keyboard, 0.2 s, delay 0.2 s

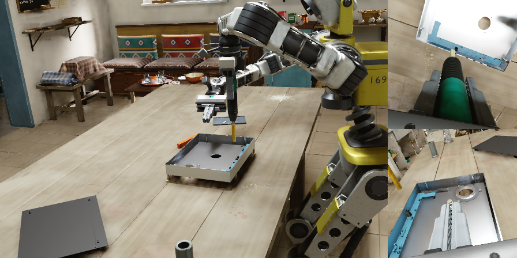R 8 497 1452, -25 30 -92, -97 1 26, 2. L 92 363 1286, 0 100 0, 26 0 97, 31. Base. Camera 647, -3 34 94, 100 7 0

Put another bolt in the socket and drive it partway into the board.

R> x2 L> x31
